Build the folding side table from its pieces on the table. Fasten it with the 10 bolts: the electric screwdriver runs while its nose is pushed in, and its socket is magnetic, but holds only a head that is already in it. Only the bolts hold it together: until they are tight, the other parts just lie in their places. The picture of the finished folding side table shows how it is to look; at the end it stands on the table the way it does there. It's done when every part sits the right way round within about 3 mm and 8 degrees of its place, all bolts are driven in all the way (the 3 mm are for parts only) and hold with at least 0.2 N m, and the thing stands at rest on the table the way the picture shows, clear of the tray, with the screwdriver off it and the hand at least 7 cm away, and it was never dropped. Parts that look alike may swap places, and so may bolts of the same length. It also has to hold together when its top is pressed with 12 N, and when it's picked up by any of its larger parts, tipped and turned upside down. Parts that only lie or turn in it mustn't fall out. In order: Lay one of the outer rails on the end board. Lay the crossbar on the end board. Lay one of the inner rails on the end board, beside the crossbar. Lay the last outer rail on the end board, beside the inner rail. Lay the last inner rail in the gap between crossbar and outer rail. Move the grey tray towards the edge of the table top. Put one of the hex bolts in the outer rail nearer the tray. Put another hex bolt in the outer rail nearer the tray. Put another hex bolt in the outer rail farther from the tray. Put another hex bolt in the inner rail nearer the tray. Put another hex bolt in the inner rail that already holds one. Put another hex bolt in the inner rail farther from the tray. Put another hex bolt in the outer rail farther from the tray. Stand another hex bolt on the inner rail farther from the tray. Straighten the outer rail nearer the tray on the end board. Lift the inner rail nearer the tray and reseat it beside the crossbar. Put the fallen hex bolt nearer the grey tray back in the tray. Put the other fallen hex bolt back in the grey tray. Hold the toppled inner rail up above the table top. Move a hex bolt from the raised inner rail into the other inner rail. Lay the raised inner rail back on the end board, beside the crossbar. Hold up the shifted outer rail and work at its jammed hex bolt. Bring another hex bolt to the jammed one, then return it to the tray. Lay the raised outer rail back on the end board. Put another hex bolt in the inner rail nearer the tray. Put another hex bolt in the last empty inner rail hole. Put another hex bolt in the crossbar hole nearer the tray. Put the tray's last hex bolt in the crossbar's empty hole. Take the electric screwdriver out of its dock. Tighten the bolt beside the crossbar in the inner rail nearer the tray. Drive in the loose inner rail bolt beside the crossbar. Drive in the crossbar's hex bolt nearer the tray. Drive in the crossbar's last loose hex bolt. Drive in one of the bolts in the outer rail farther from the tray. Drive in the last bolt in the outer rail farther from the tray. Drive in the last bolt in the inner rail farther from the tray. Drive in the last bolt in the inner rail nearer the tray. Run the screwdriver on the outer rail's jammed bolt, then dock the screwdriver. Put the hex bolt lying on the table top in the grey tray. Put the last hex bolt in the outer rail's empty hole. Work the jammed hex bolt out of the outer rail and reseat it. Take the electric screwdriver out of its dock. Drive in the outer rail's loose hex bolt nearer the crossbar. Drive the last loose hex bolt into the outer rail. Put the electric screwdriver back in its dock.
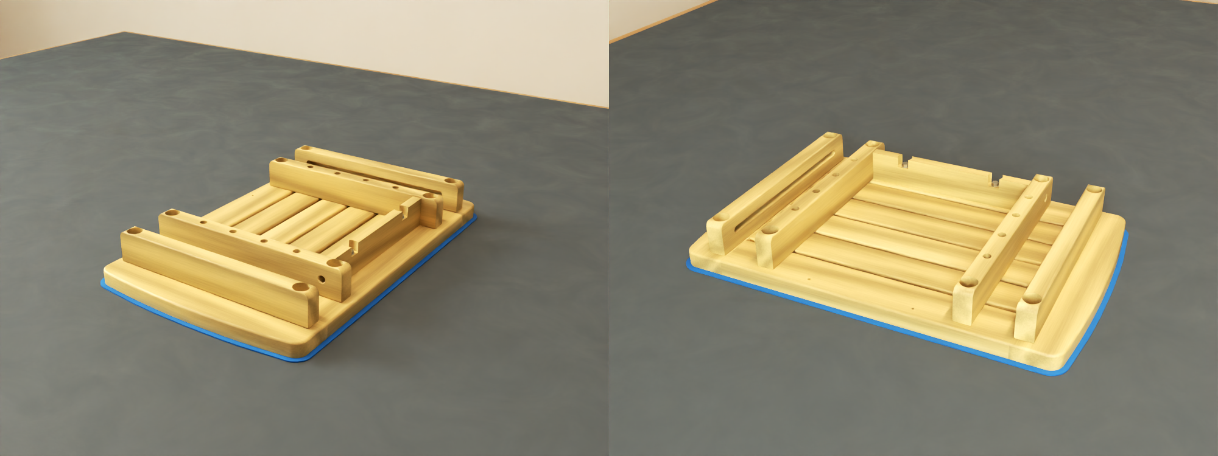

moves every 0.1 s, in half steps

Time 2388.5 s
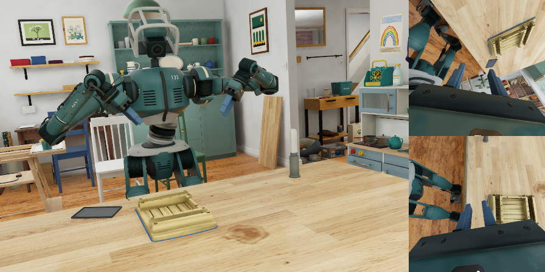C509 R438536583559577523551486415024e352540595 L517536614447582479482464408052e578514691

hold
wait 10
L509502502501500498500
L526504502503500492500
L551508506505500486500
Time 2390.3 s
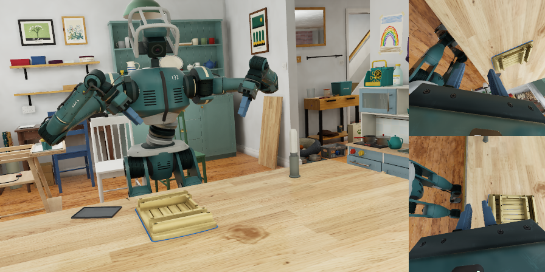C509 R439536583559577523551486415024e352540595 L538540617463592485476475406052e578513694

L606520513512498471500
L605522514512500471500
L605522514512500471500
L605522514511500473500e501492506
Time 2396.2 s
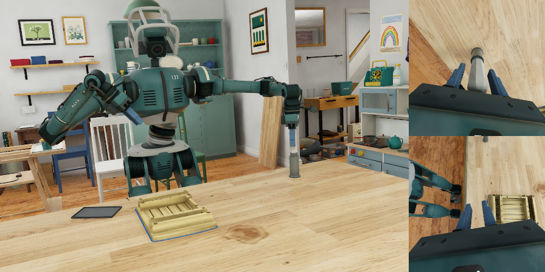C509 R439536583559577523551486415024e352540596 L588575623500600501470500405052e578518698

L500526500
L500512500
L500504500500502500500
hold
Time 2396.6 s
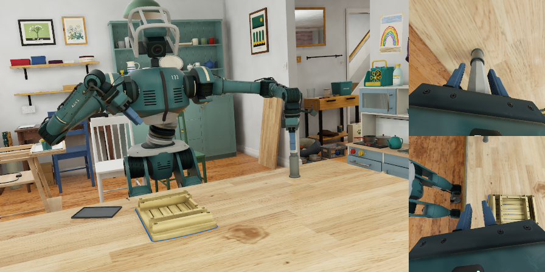C509 R439536583559577523551486415024e352540596 L588579623500600500469500405052e578519697

L500500500500500500460
L500500500500500500460
L500500500500500500460
L500500500500500500461
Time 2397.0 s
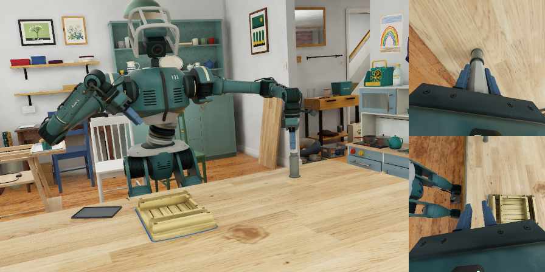C509 R439536583559577523551486415024e352540596 L588579623500600500469500405030e578519697

hold
hold
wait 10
L502490501
L500472500
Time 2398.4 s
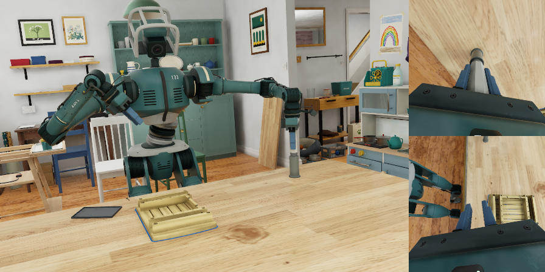C509 R439536583559577523551486415024e352540596 L588578623499600500469500405030e578519697

L498446499e503480500
L497420498
L498410499
L498412499
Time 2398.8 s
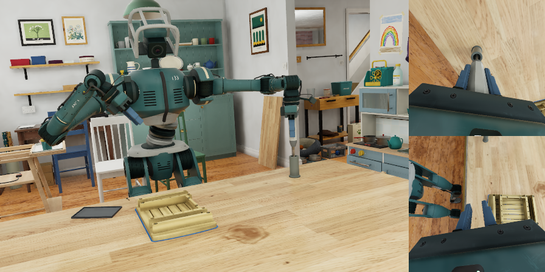C509 R439536583559577523551486415024e352540595 L588566623500600500469500405030e578515697

L498430499
L500450497
L500472497
hold
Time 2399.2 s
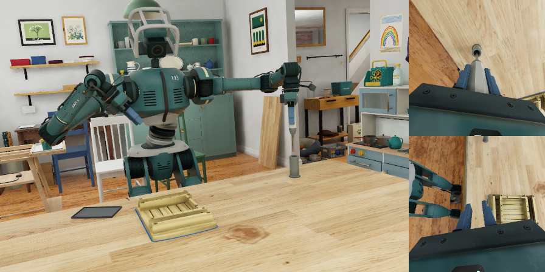C509 R439536583559577523551486415024e352540595 L588553623500600501469500405030e578513696

hold
L500498500
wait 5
B500500499
B500499490
B501497475
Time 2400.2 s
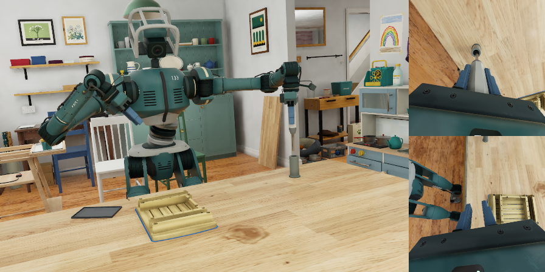C509 R438536584559577522550486415024e351540596 L587552621499600500468500405030e578513694

B501495458
B501494445
B501493435
B501492431
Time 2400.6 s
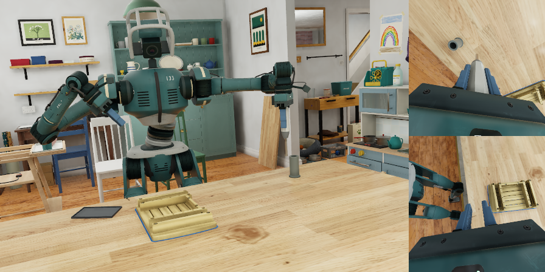C509 R420536584562577513537486408024e337540610 L573552598500600501454500411030e576513672

B501492432
B501493437
B501494448
B500496461
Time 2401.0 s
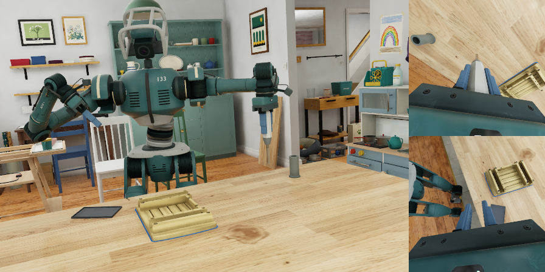C509 R398536589564577501519486403024e321540630 L552552574500600501438501421030e568513646

B500497477
B500499489
B501499487
B502498473
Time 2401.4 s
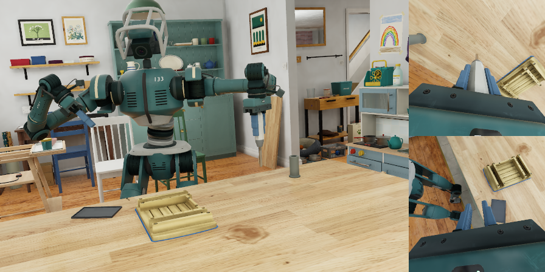C509 R392536591564577497513486402024e318541636 L545552568500600501434500425030e565513639

B503495456
B503494443
B504493435
B504493432
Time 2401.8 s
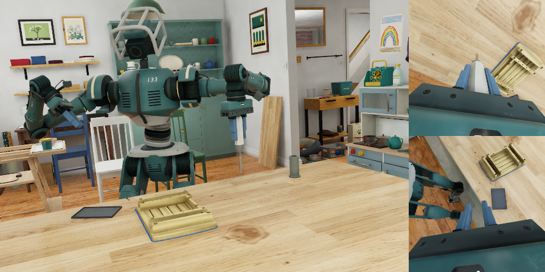C509 R376536598562577487498486401024e309540654 L523552551500600501423500436030e554513618

B504493433
B503494439
B503495449
B502497463
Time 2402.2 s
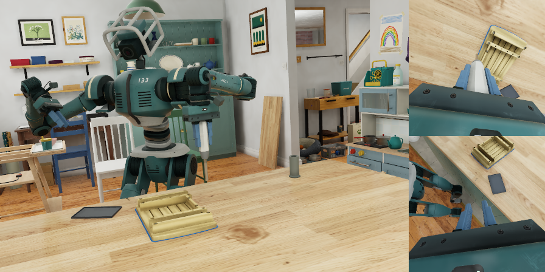C509 R358536609559577476480486403024e303540677 L494552536500600501413501451030e537513596

B501498478
hold
hold
hold
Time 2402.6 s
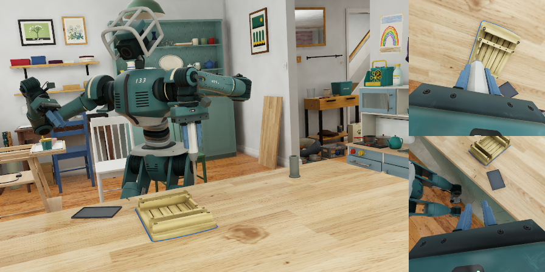C509 R355536612558577474476486404024e303540682 L488552534500600501411500455030e533513592

hold
hold
hold
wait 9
L497498510500504500500
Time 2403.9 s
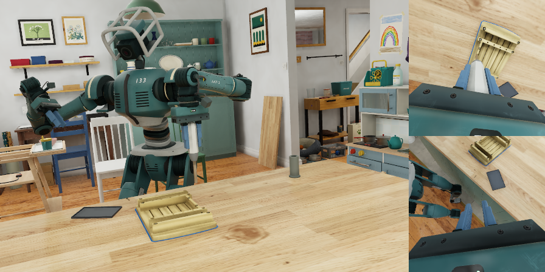C509 R355536612558577474476486404024e303540682 L488552534500600501411500455030e533513592

L491498526500510500500
L485500546500520500500
L479502567500528500500
L476512577500532500500
